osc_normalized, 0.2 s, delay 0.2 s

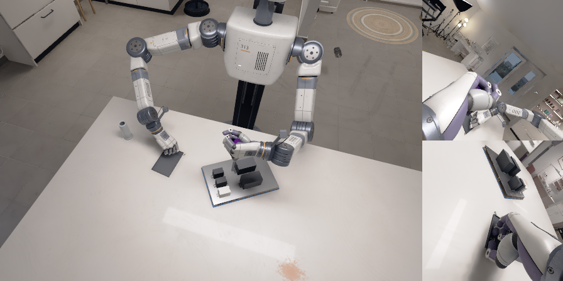R 499 -291 759, 9 -5 -99, 26 96 -2, 5, tips 17 33 105, 18 62 107, 6 43 74, -10 40 66, -21 39 59. L 541 -17 1089, -49 -87 0, -86 48 -14, 0, tips 36 -65 102, 20 -37 70, 5 -35 70, -9 -29 68, -21 -28 67. Base. Camera 1045 81 1784, -54 -16 -83, -30 95 2

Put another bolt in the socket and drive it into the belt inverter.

[0.000, 0.000, 0.000, 0.000, 0.000, 0.000, 0.86, 0.000, 0.000, 0.000, 0.000, 0.000, 0.000, 0.000, 0.000, 0.000, 0.000, 0.000, 0.000, 0.000, 0.000, 0.000, 0.072, -0.216, 0.002, 0.000, 0.000, 0.000, 1.00, 0.000, 0.000, 0.000, 0.000, 0.000, 0.000, 0.000, 0.000, 0.000, 0.000, 0.000, 0.000, 0.000, 0.000, 0.000, 0.000, 0.000, 0.000]
